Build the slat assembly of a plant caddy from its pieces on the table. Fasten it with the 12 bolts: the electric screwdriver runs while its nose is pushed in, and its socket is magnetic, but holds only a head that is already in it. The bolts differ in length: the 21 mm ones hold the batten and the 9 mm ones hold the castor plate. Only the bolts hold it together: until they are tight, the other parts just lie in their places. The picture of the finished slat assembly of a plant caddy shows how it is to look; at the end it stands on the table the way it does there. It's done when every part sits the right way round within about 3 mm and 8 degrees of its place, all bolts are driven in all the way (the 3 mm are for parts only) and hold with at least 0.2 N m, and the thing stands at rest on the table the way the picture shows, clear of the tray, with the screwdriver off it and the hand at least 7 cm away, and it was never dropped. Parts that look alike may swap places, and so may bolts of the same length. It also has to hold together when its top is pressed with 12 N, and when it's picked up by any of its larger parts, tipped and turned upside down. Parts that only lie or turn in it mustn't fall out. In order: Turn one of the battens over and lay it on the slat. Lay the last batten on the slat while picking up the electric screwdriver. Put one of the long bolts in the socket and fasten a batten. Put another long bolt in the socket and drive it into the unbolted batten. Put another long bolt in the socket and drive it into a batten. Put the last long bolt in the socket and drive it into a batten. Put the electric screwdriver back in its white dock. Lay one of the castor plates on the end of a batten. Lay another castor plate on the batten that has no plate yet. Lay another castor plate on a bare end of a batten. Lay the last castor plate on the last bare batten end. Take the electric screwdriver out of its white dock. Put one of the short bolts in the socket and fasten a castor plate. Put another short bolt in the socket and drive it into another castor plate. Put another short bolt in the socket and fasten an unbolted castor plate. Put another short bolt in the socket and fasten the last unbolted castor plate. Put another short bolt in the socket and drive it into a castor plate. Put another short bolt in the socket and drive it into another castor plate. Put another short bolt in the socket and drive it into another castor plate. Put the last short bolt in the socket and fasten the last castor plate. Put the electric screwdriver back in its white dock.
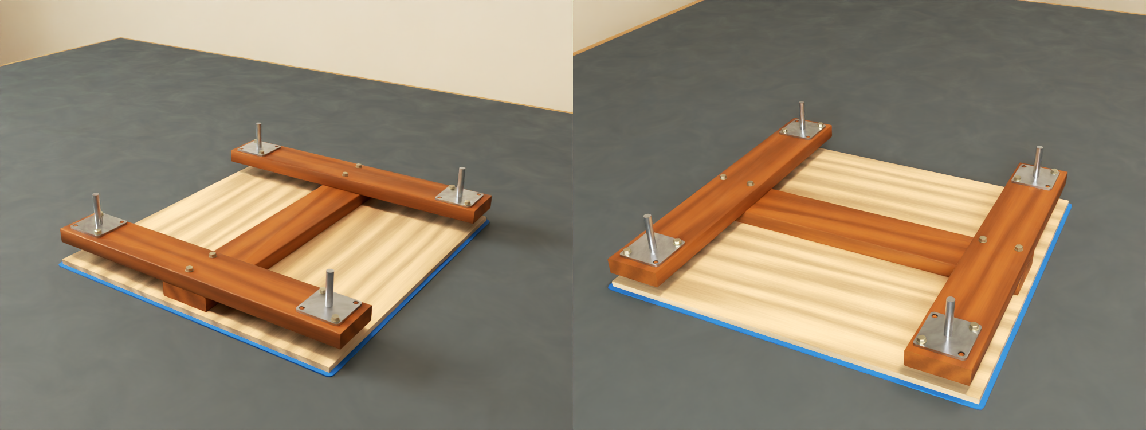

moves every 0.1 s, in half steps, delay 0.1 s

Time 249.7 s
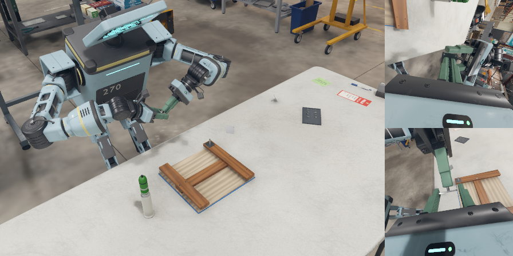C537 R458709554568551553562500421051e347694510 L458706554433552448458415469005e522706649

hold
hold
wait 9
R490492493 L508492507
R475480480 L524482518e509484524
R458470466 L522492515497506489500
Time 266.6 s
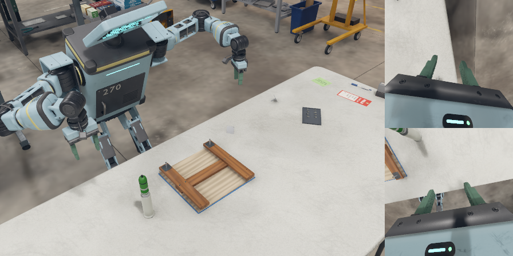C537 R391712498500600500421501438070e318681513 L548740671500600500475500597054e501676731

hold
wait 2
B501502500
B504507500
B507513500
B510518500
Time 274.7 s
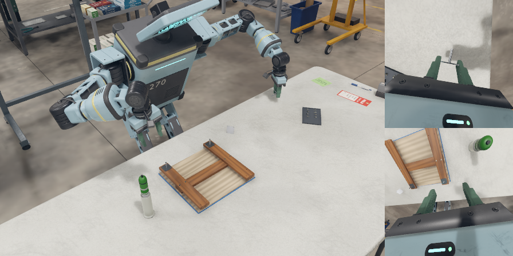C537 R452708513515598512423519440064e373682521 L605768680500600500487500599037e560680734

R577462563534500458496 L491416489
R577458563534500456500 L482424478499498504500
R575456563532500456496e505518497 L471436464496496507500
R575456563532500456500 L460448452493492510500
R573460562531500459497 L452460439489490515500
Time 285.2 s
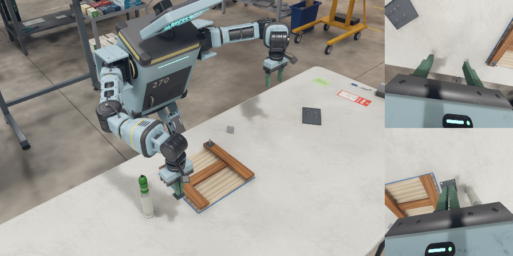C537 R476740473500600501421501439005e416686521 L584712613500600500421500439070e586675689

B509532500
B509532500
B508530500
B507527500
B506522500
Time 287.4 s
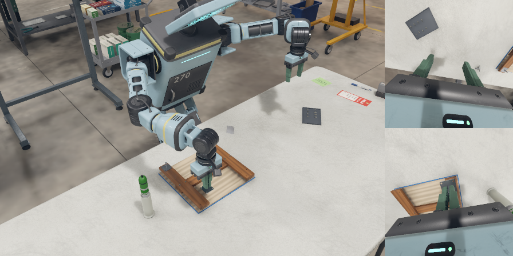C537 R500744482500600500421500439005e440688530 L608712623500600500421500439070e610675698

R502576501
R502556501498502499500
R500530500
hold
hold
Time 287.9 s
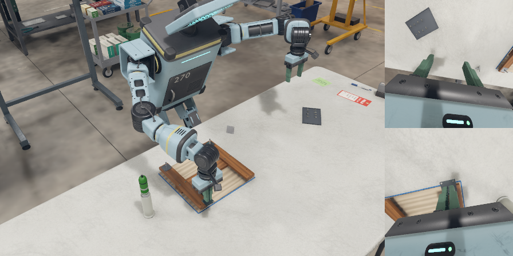C537 R500762483500600500420500440005e442696532 L608712623500600500421500439070e610675698

hold
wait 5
R491502508
R482506518500498500500
R475510528
R471512533502498501500
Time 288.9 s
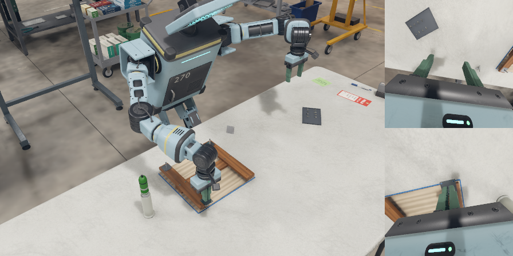C537 R499763485500600500421500439005e438697531 L608712623500600500421500439070e610675698

R477516526502498501500
R488522513
R496518505
hold
hold
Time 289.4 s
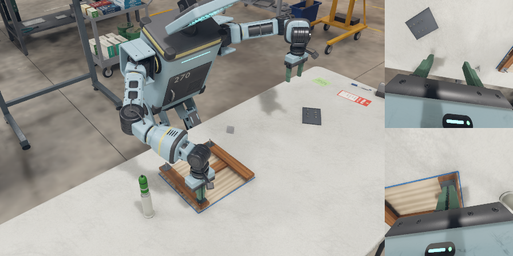C537 R494768490500600500421500438005e430698531 L608712623500600500421500439070e610675698

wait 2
R500502500
R500506500
R500510500
R500512500
hold
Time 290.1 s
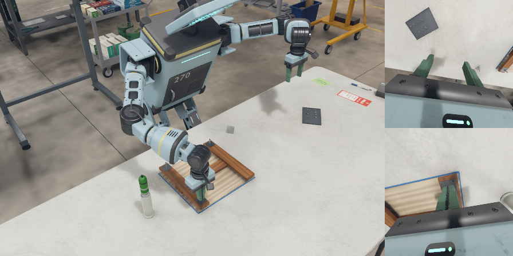C537 R494768490500600500421500438005e430699531 L608712623500600500421500439070e610675698

hold
hold
hold
R500508500
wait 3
R502508501
R504508501
R504506501
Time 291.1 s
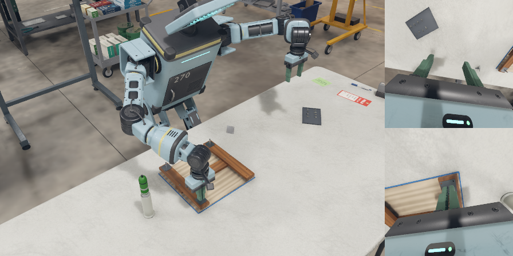C537 R494768490500600500421500438005e430699531 L608712623500600500421500439070e610675698

hold
hold
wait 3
R503504503501498498540e499512502
R503504503501498498540
R502504501500500500540
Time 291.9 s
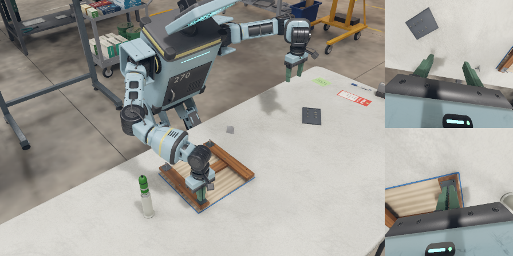C537 R494769490500600500421500439005e430700531 L608712623500600500421500439070e610675698

R500500500500500500530
hold
hold
hold
hold
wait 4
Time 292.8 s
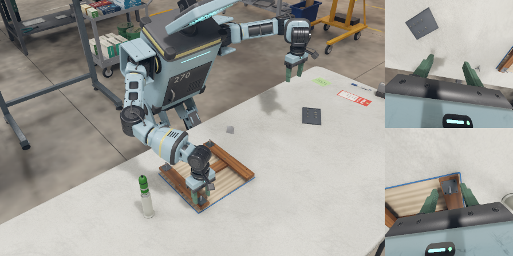C537 R494769490500600500422500438054e430700531 L608712623500600500421500439070e610675698

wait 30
R500496500 L498502499500504500500
R500478500 L486508498500522500500
R500456500 L472514496500544500500
R500434500 L458520493500566500500
R496422505500500500504 L448526492500582500500
R490416514 L444528493500590500500
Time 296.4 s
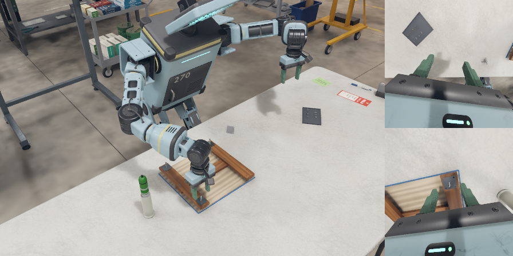C537 R494760490500600500421500438054e429697531 L602715622500600500406500466070e610676697

R480418523 L442530493500592500500e501506484
R472424535 L442528491500592500500
R467430546502500501504 L444528491500592500500
R463432551 L444530493499592502500
R463432553502500501503 L444528493499590502500e501508475
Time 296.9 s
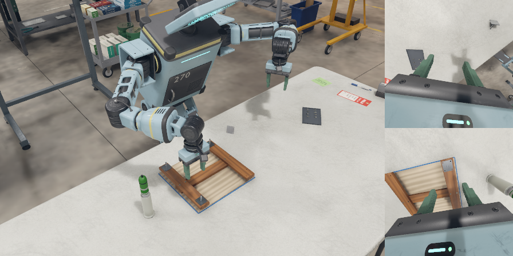C537 R488739498500600500421500438062e418688530 L587723620500600500414500551070e611679692

R463432553e451474508 L444528493500592500500
R461434551502500501503 L444526493500592500500
R464432550500500500500 L444526491500592500500
R468444549 L444532491500590500500
R475452540 L444530491500590500500
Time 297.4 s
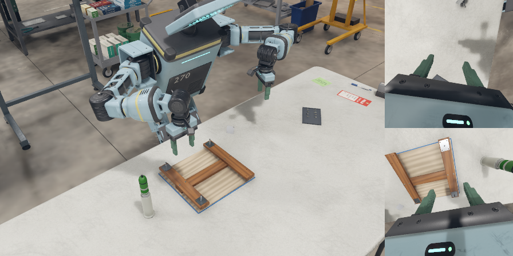C537 R478720512500600499421500438068e405681533 L571731618500600500484500599070e611682683

R481464528 L444528493500592500500e492512458
R490482514 L442530493500592500500
R497496503502500501505 L442530491499592502500
L444530491499592502500
R502500501500500500496 L444528491500590500500e484510449
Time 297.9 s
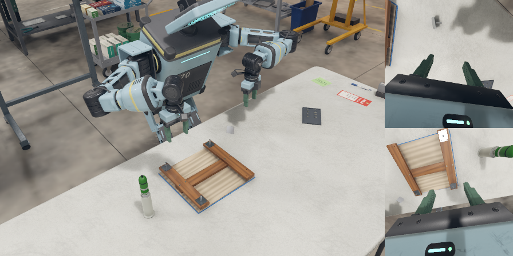C537 R473712518500600500421500438074e401678534 L555739615500600500566500575070e608687671

L442528493500592500500
L444528491500592500500
L444530491500592500500
L446534492499586502500
L458548493499566502500
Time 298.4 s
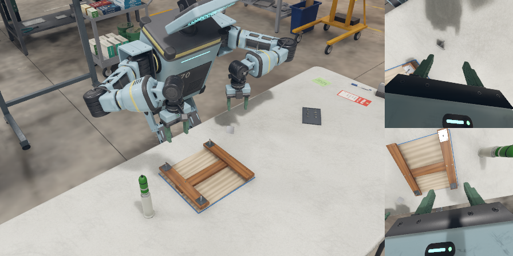C537 R474712519500600500421500438070e401678534 L540747613500600500600500497070e603691656

L474562496500544500500e484528476
R500500500 L488562498500520500500
L496550499
L500528500
hold
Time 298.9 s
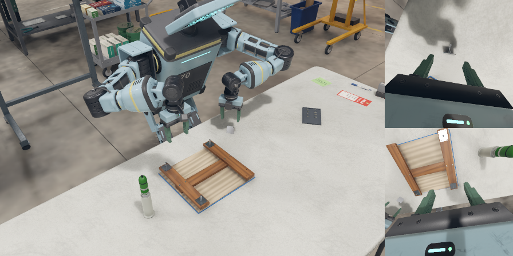C537 R474712518500600500421500438070e401679534 L533762611500600501593500462070e599699651

L500500500498500499500
hold
hold
hold
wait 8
L501508498500500500495
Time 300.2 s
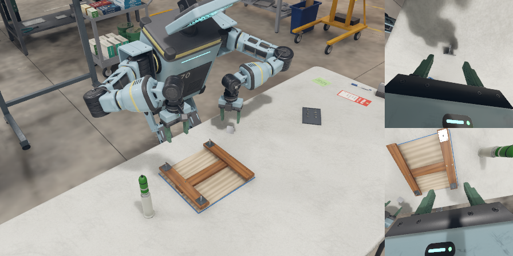C537 R474712518500600500421500438070e401679534 L533763611500600500593500462070e599700651

L501524496502496501500
L500542494502494501490
L500556492500494500500
L500556494500496500496
L499548498
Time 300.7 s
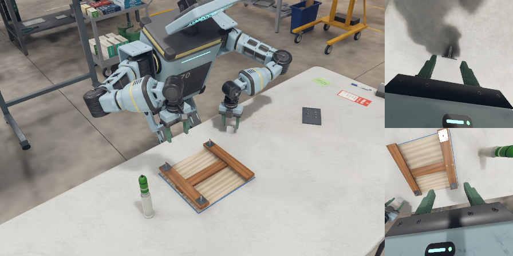C537 R474712518500600500421500438070e401679534 L534773610500600501594500466054e597704651

L500532500
L500514500
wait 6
L500500500500500500460
L500500500500500500460
L500500500500500500460
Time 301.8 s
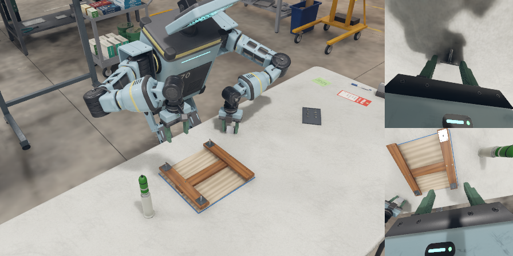C537 R474712518500600500421500438070e401679534 L533779610500600501594500466054e596708651

hold
hold
hold
L500500500500500500460
L500500500500500500490
L500500500500500500490
L500500500500500500490
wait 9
R503498503502500499503 L500496500
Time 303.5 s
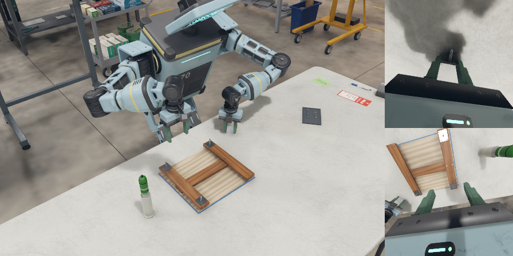C537 R474712518500600500421500438070e401679534 L533779610500600501594500466037e596708651

R517492514507500492500 L500476500
R534484527514500481494 L502452501
R552476543521500471500 L502428501
R565468555528500465495 L502410501
R573462562531500459500 L502406499500500500500
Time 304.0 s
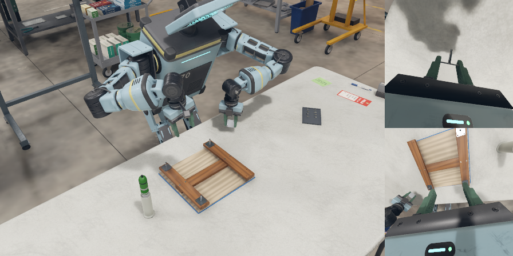C537 R482708526517598513423521440061e401679534 L534766610500600500594500466037e598703651

R575460563532500458496e502508499 L501410496
R575460563532500458500 L499420491499488504500e507452498
R575456563532500456496 L498430485495474509500
R577456561535500454500 L501442477491456516500
R575462561534500458497 L502454473491440522500
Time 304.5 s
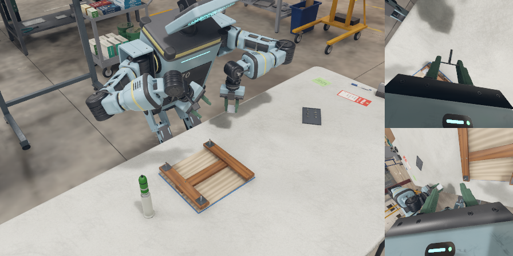C537 R503697543552576540441565453053e403682533 L534744607495600497598504480037e600690651

R574474560528500465500 L502462467492434527500
R570490557521500471500 L501468463493434529500
R564512551512500483500 L503472463496434532500
R559530545e540514491 L503472463498434533500e512508529
R549532538 L503470463501436536500
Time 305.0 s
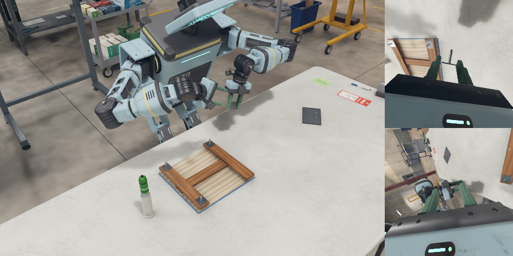C537 R521694559568552553460586468050e410690532 L534734598475595482587530539037e604692659

R534524527 L503468463503438537500
R517514514 L500468465507440540500
L500468465510440541500
L502468465512442543500e504508516
L503468463514444544500
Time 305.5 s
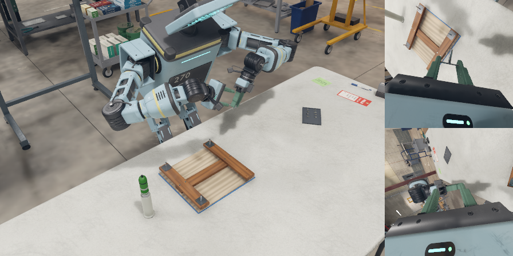C537 R528699564568551553460586468050e417692531 L535725588457584467535549580037e606695665

L505468464517446547500
L504466466518448550500
L504466466520452550500
L504468466522454551500
L504468466524458551500
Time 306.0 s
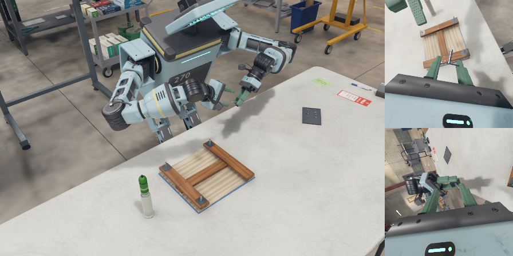C537 R528699564568551553460586468050e416692531 L536716578441567454471535589037e606699668

L504468468525462549500e498508501
L502474473521470542500
L502482480515478532500
L501490490509488517500
hold
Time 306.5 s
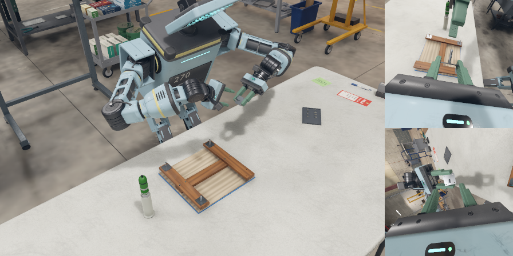C537 R528699564568551553460586468050e416692531 L537709571432551447439501579037e605702668

L500500500
hold
hold
L500500500
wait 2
R505504504501500498485
R515512511
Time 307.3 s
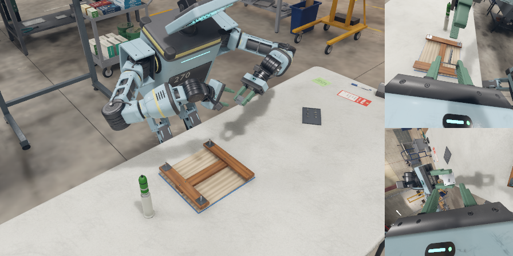C537 R528699564568551553460586468047e416692531 L537709571432551447438500579037e605702668

R527520521502500501481
R535524528
R536526526500502500497
R527522521
R517514514501500498500
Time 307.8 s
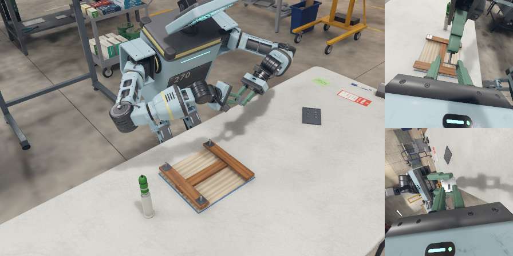C537 R536704570568551553460586469018e423695531 L537709571432551447438500579037e605702668

R508506507
hold
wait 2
R500500500500500500482
hold
hold
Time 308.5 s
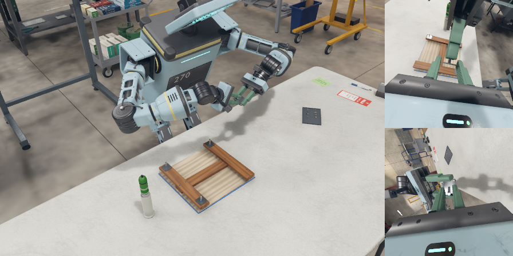C537 R537706571568550553461587469013e425696531 L537709571432551447438500579037e605702668

hold
L498500499499500502500
hold
R500498500
L500500500
hold
L500500500500500500521
hold
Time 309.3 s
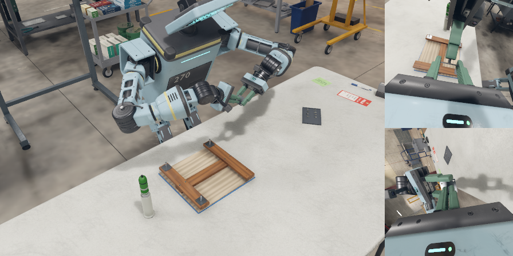C537 R537706571568551553460586469005e426695531 L537709571432551447438500579037e605702668

hold
hold
L500500500
hold
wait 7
R494496494 L507496504
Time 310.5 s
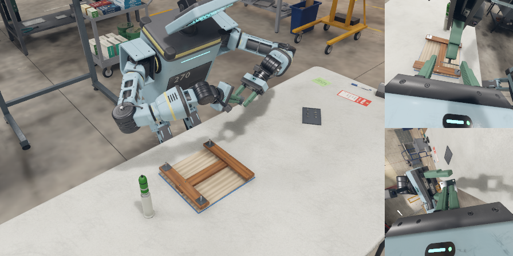C537 R537706571568550553460587469005e425696531 L537709571432551447438500579058e605702668

R480486483 L521486515
R471490470503506509500 L537474528
R478512456508516530500e489470496 L552466541
R490538445511526547500 L563470547508494500504
R500560437513536559500 L571484549529484501500e516460551
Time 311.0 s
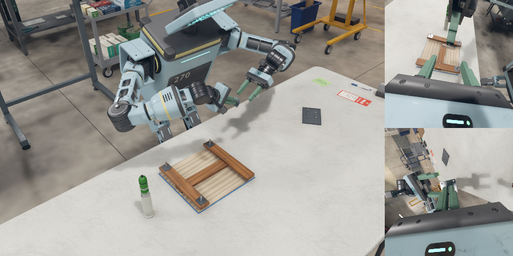C537 R533705565566555551450583474005e421692530 L544704577432551447438500579058e607700675

R505574435512546564500 L572498551546474500500
R508576433508552563500 L572508551553468497500
R508576433505554560500 L572516551556464496500
R508574433501558559500 L572518551554460494500
R506572433496562555500 L572518551551456491505
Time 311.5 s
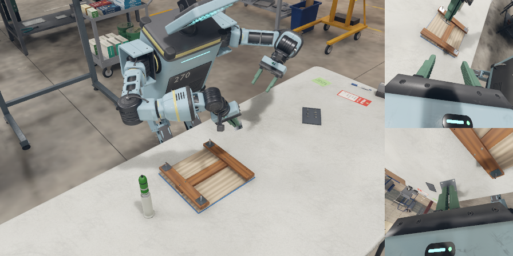C537 R534724547544584534410542512005e433685530 L564704591445571456421473555062e610689686

R507570431493564550500 L574516552549454490500e501464523
R505570430488564546500 L574516552545452489503
R504570432482566545500 L574514552544452486500
R503574442483558536500 L574516552541450483500
R504578459486542525500 L576514551537448480500
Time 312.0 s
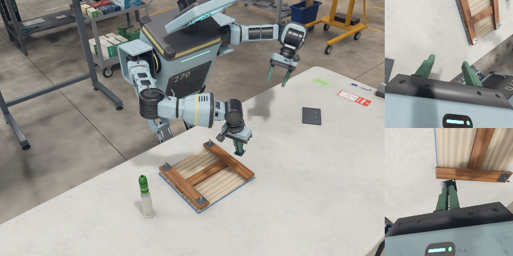C537 R535744528512599509424503565005e453682533 L584708606468591475405467501066e611681693

R501578477490524514500 L574514552534446479503
R500568492494510505500 L571512549530448478500e500482515
R501548498e508518502 L564510545525452479500
R500522500 L550506536519462481500
L534502525510476486500
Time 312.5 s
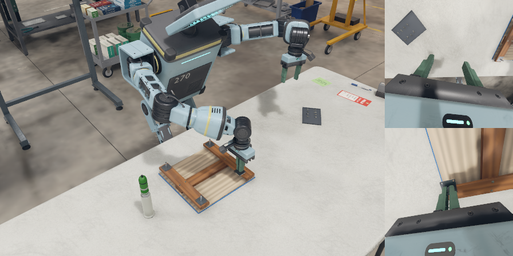C537 R535763522499600500439500580005e462690537 L603712620494600495415492448069e610677697

R499504504 L515506513506490495500
hold
hold
hold
hold
